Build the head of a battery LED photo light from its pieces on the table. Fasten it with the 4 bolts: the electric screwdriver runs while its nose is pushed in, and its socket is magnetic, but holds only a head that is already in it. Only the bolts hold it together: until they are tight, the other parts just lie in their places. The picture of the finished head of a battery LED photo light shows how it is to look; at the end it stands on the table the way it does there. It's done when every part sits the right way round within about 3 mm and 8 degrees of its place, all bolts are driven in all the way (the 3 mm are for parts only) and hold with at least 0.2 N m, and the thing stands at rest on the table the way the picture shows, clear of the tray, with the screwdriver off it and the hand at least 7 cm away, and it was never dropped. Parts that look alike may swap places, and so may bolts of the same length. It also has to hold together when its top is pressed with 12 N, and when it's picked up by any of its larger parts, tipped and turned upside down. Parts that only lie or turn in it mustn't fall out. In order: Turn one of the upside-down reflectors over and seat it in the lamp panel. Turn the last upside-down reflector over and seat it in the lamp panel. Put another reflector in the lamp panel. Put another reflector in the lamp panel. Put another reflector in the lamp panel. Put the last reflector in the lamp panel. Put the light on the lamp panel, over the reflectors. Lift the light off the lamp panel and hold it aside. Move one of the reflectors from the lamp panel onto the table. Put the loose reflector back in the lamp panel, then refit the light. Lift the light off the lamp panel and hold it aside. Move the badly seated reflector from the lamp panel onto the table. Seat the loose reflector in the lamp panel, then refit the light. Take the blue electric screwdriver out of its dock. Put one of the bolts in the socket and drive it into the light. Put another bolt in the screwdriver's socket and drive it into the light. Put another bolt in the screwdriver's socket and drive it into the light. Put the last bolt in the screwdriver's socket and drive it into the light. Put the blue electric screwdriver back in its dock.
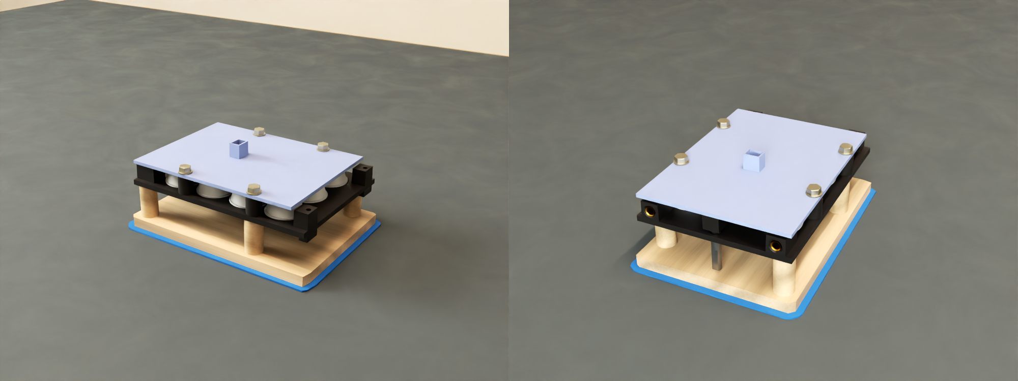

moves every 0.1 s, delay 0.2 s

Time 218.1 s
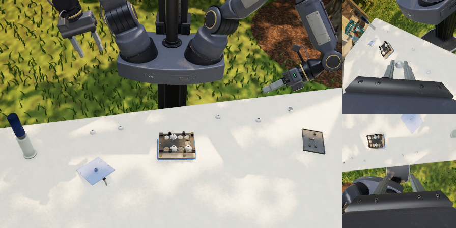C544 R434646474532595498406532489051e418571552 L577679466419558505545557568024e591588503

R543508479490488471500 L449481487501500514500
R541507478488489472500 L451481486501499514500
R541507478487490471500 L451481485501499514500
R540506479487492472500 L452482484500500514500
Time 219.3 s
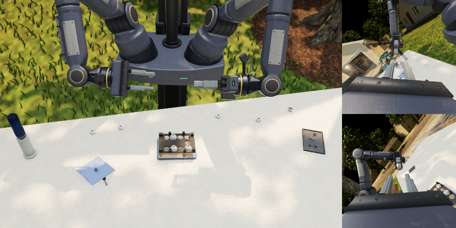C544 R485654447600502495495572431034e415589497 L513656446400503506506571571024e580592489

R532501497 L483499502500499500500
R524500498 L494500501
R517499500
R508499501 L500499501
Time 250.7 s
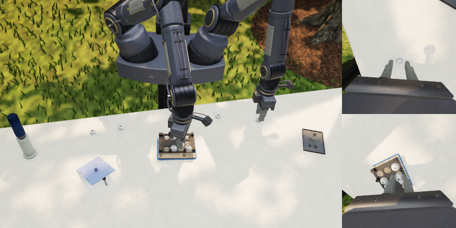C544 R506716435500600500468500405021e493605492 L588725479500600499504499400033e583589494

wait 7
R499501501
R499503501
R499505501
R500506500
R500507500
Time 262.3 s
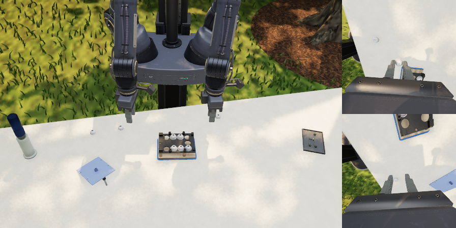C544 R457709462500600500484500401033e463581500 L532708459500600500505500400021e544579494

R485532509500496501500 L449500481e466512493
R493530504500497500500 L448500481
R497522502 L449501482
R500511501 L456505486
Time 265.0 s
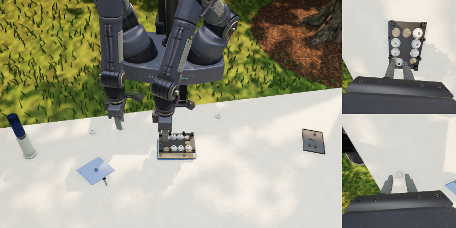C544 R447724468500600501491501400033e451590487 L492718445500600499498499400021e516595484

L500501504
L500500505
L500500505
L500500505
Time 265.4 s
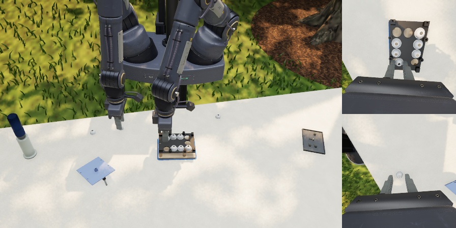C544 R447724468500600501491501400033e451590487 L492720446500600500498500400021e515596484

L501500504
L500501504
L500501502
L500501501
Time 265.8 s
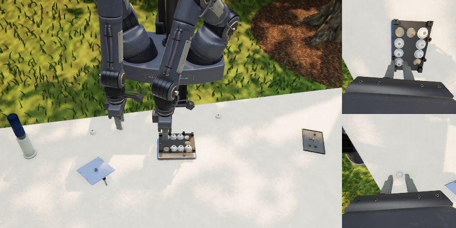C544 R447724468500600501491501400033e451590487 L492720448500600500498500400021e515596485

hold
hold
hold
hold
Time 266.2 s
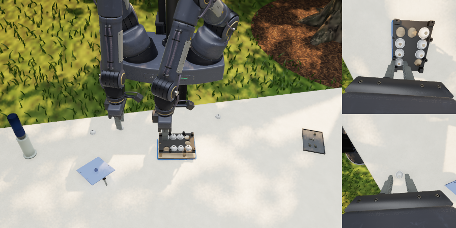C544 R447724468500600501491501400033e451590487 L492721448500600500498500400021e515596484

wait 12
L500500500500500500517
hold
hold
hold
hold
hold
hold
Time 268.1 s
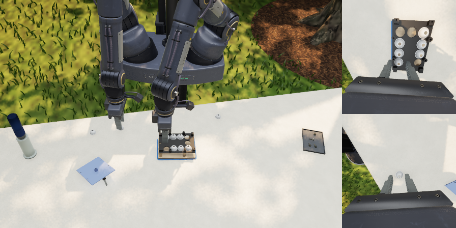C544 R447725468500600501491501400033e451590487 L492721448500600500498500400038e515596484

L500491501
L500478501
L504471504e508482515
L510473508500500500496
L523482516
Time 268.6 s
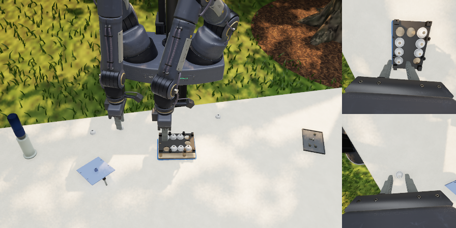C544 R447725468500600501491501400033e451590487 L492717448500600500498500400038e516594486

L537492523
L545499528
L546500530
L546499532500499500500
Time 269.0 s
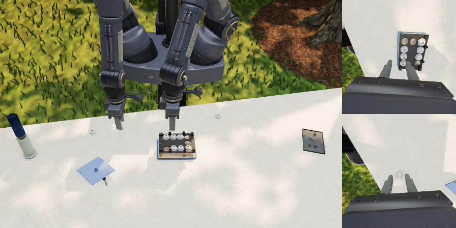C544 R447724468500600501491501400033e451590487 L501709454500600500498500400035e523585492

L547499533
L547499532
L547500531500500499503
L545503531
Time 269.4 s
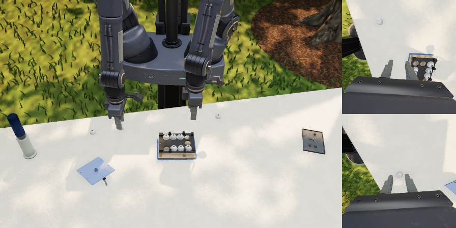C544 R447724468500600501491501400033e451590487 L521709467499600499499499400034e536579497

L540508530
L531520524501499500496
L520532515
L511533508
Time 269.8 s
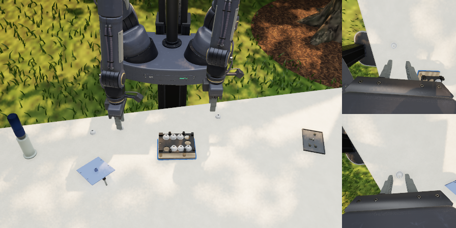C544 R447724468500600501491501400033e451590487 L540711480500600499499499400037e547576500

L505525504500500499506
L501513501499500500500
L500504501
hold
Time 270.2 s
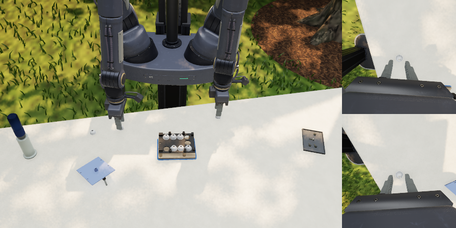C544 R447725468500600501491501400033e451590487 L545723484500600500499500400033e546586485

hold
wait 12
L500500501
L501505500
L502510500
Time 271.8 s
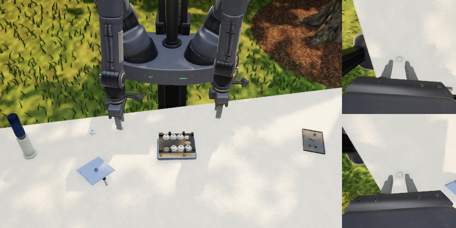C544 R447724468500600501491501400033e451590487 L545725484499600500499500400033e546587484

L501511500
L500508501
R500499501 L500505501
hold
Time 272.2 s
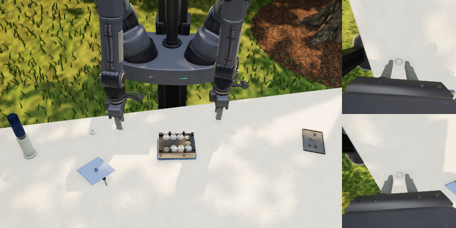C544 R447724468500600501491501400033e451590487 L546728484499600500499500400033e545591481

hold
L500499501500500500496
hold
hold
hold
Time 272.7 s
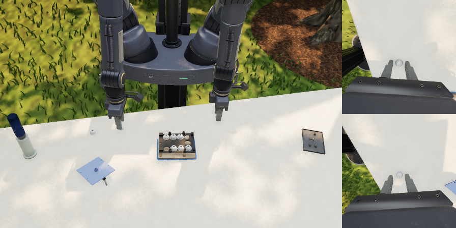C544 R447724468500600501491501400033e451590487 L546729484499600500500500400033e545592479

L500500501500500500496
hold
L500500501500500500496
hold
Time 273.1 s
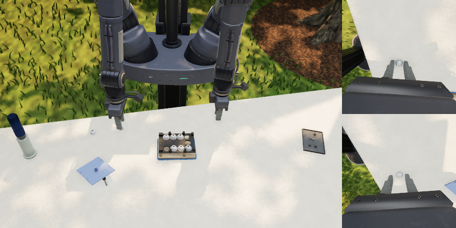C544 R447724468500600501491501400033e451590487 L546729484499600500500500400025e545592479

L500499501500500500496
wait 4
L500500500500500500506
hold
hold
hold
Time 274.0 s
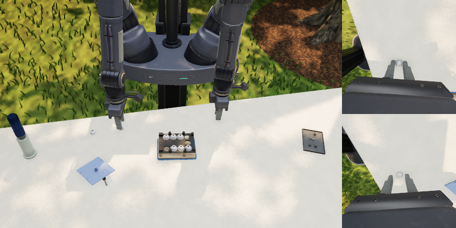C544 R447724468500600501491501400033e451590487 L546729484499600500500500400022e545592479

L500499501
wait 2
L500496501
L499486501
L498473501
L495463498
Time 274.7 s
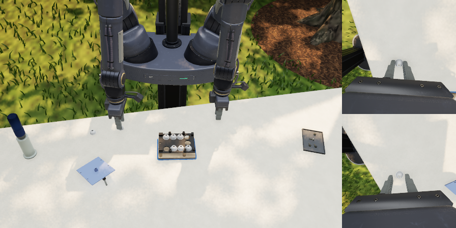C544 R447724468500600501491501400033e451590487 L546728484499600500500500400022e545592480

L489460492e502467544
L480468485
L471478478
L466489472
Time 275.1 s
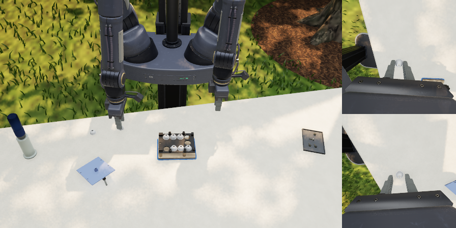C544 R447724468500600501491501400033e451590487 L543713482499600500500500400022e548579495

L461495466
L459498464
L460499465499500500500
L461498464
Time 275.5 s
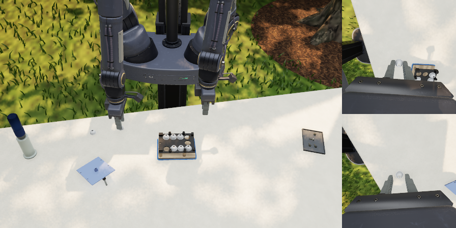C544 R447724468500600501491501400033e451590487 L528709469500600500500500400022e540577498

L462498464
L463499465
L462500467
L462500467
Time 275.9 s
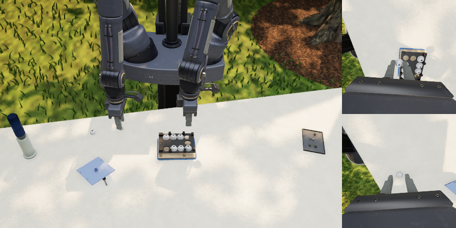C544 R447724468500600501491501400033e451590487 L511708453500600500499500400022e530583493

L465502470
L475509478
L485515486
L493517493
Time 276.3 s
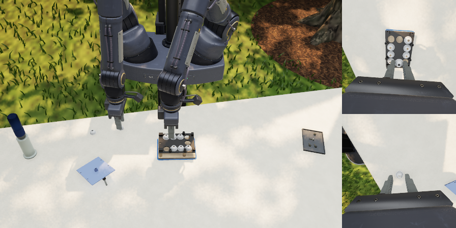C544 R447724468500600501491501400033e451590487 L496709439500600500499500400022e521591486

L498515498
L500509501
hold
hold
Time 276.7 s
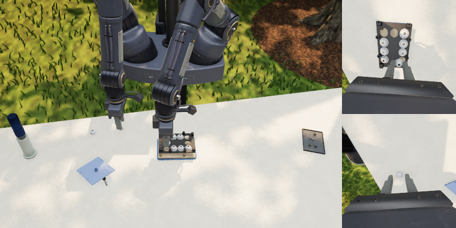C544 R447724468500600501491501400033e451590487 L493716437500600500500500400022e517597482

hold
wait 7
L501500501500501500500
L501502501500503500500
L501504501500506500500
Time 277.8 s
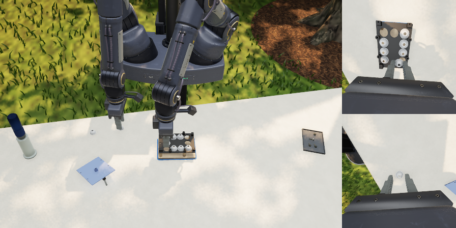C544 R447724468500600501491501400033e451590487 L493716437500600499499499400022e517598482

L501505501500506500500
L501506501
L500505501500501500500
L500504500
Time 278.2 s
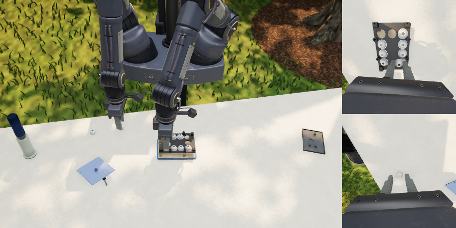C544 R447724468500600501491501400033e451590487 L493718437500600500492500400022e518599481

L500502498
L500501497
L500501498
L500500497
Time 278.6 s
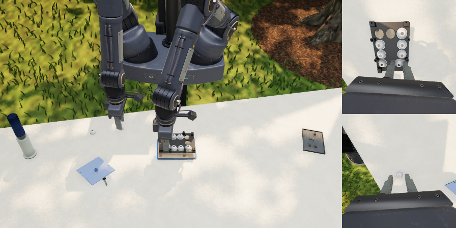C544 R447724468500600501491501400033e451590487 L493720436500600500492500400022e517600479

L500499497
L500500498
L501501499
L501501500
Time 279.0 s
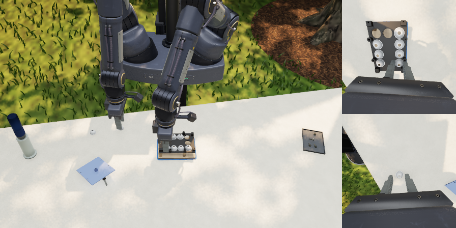C544 R447724468500600501491501400033e451590487 L493720435500600500492500400022e517601479

L501501501
hold
hold
hold
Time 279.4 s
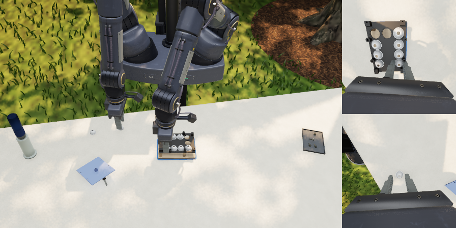C544 R447724468500600501491501400033e451590487 L493721434500600500492500400022e517602478

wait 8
L500500501
L500499501500499500500
hold
L500500500500499500500
hold
hold
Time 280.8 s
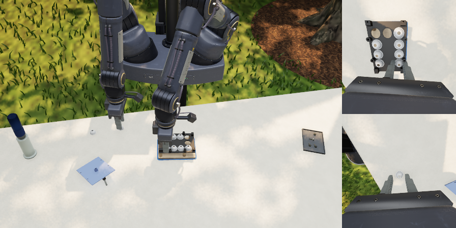C544 R447724468500600501491501400033e451590487 L493721434500600500493500400022e517602478

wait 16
L501500501500500500516
hold
hold
hold
hold
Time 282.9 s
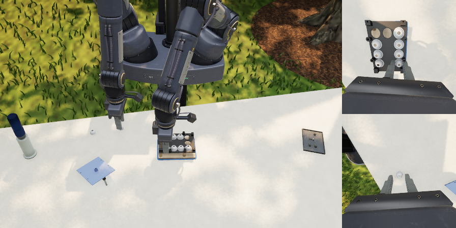C544 R447724468500600501491501400033e451590487 L493721434500600500493500400027e517602478

L500499501
hold
R501503500
R503508500499499500500
R503510500
R501510501
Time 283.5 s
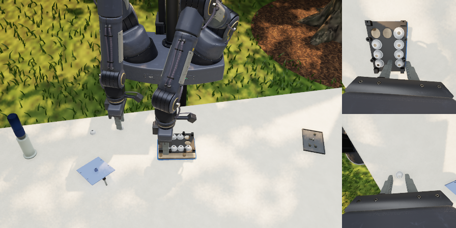C544 R447725468500600501491501400033e451590487 L493721434500600500493500400038e517602478

R500506501
hold
hold
R500500501500500500496
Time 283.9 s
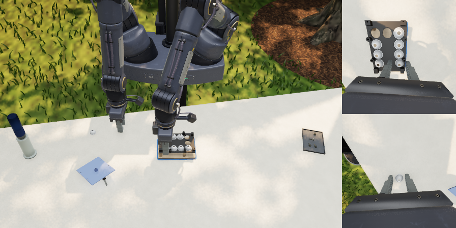C544 R448729468500600500492500400033e451594483 L493721434500600500493500400038e517602478

R500500501
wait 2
R501499501500500500496
hold
R500499501500500500496
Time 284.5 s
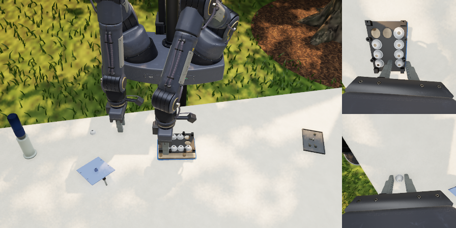C544 R448729468501600500492500400029e451594483 L493721434500600500493500400038e517602478

hold
R500500501500500500496
hold
R501499501500500500496
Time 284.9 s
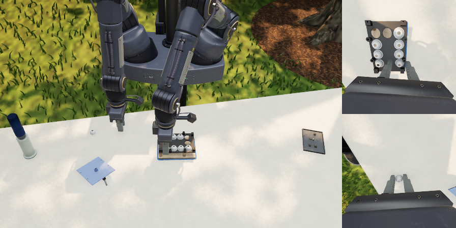C544 R448729468501600500492500400022e451594483 L493721434500600500493500400038e517602478

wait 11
R500496501 L500496501
R500486500 L500487501
R501474500 L502477501499498501500
R505462500e515473530 L510473502499494500500
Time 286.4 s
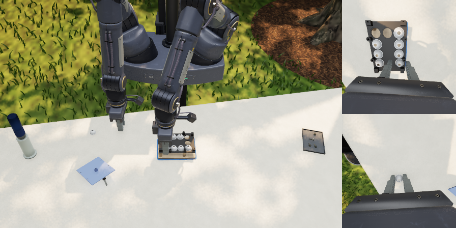C544 R448728468501600500492500400021e451593484 L493720434500600500493500400038e517602478

R511459498 L521475503500490500505
R522467493 L537483502500488500500e518484507
R532478489 L551492502500488500500
R542489486 L554496502500488500500
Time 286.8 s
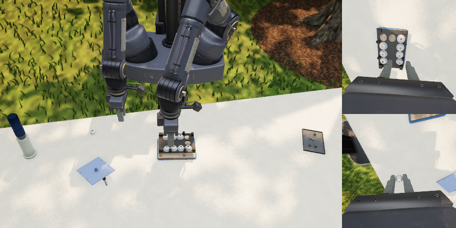C544 R451713467501600500492500400021e455583495 L499710435500600499504499400038e521594483

R547496485 L554496503500488500505
R548500484 L554496503500487500500
R547501485500500500500 L552496503501488500497
R548499485 L551497502500488500500e523496501
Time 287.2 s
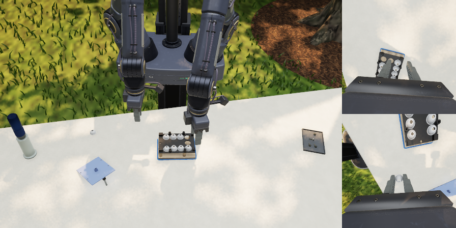C544 R469709461500600500492500400021e468582500 L522708436500600499522499402043e533589484

R550497485 L553497502500488500500
R549499483e530516501 L554497504500488499507
R548501481 L556497505500488499500
R548501481 L555497503500488500500
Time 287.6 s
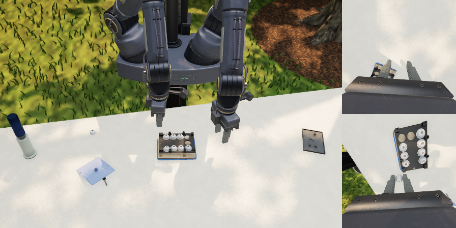C544 R489708454500600501492501400021e481587501 L544707436500600500539500408043e544587485

R542502485 L553497502500488500500
R531509490 L554497503500488499500
R519514495 L554497504500488499500
R509516499 L552499502500488500500
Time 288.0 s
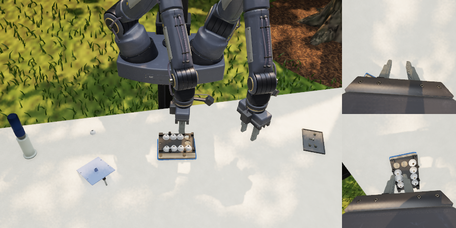C544 R509710447500600501492501400021e492595500 L568706437500600500555500416040e556586486

R504514501 L553499500500487500500e521509496
R500508501 L550497500500487500500
L548496501500488499500
L550496503499488499500
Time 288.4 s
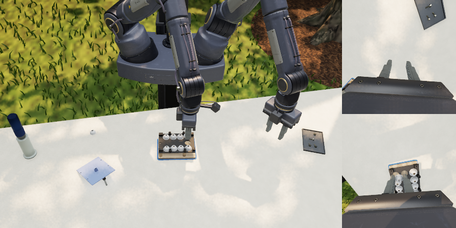C544 R513716446500600500492500400021e496601498 L591706438500600500570500428040e567589486

L552497504499488500500
L553497503500488500500
L549500502500489500500
R499500501 L541505502500489499500
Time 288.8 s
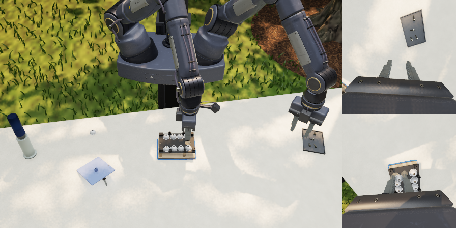C544 R513716446500600500492500400021e496601497 L613704439500600500581500442040e576593486

L529510503500491499500e512518491
L514514503500494500500
L504515503500497500500
hold
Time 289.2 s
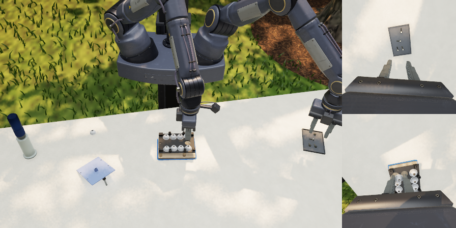C544 R513716446500600500492500400021e496601497 L629708439500600500589500454040e584600483

L499502501
hold
hold
hold
hold
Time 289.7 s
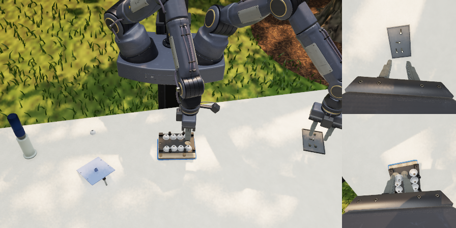C544 R513717446500600500492500400021e496601497 L630711440500600500590500455040e585603481

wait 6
R500501501500498500500
R500503501500495500500e503504499
R500505501500495500500
R499505501
R498504502
R498503503
